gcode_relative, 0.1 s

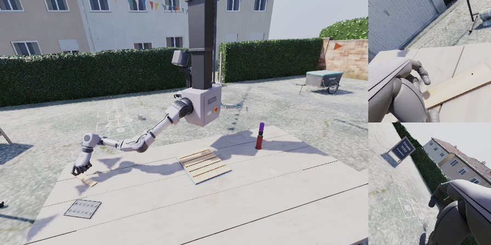R 657 -437 160, 51 -12 -85, 84 30 45, 31, tips 15 15 110, 24 79 111, 5 43 74, -11 40 66, -27 38 60. L 369 801 31, 0 0 -100, 30 -95 0, 30, tips 16 -16 108, 24 -78 110, 5 -44 74, -11 -40 66, -27 -38 60. Base. Camera -694 1016 734, 60 -69 -41, -77 -64 -5

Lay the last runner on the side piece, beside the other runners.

T1 G91 G1 X0.0 Y0.0 Z0.0 A0.0 B0.0 C0.0 S31.6
T2 G91 G1 X-1.8 Y4.1 Z-6.6
